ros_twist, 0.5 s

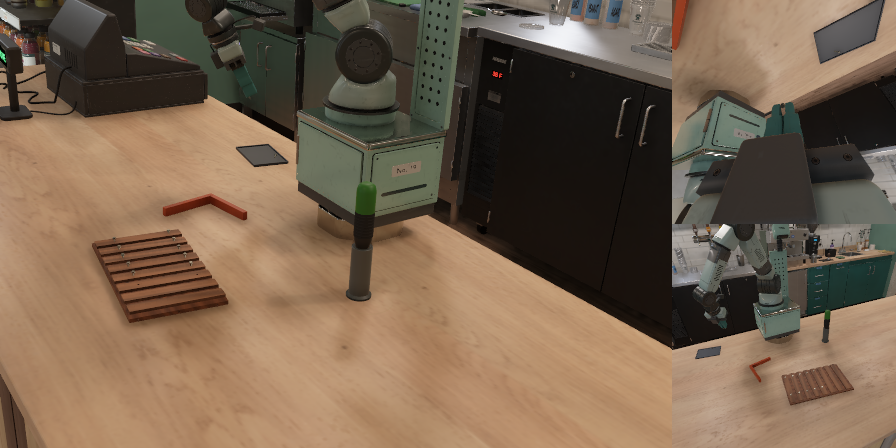R 94 -340 230, -40 19 -90, -43 -90 1, 6. Camera 1018 1282 736, -54 -73 -41, -82 57 6

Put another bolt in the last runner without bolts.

twist: {linear: {x: 0.167, y: 0.150, z: 0.030}, angular: {x: -0.19, y: -0.32, z: -0.27}}
gripper: {position: 0.000}
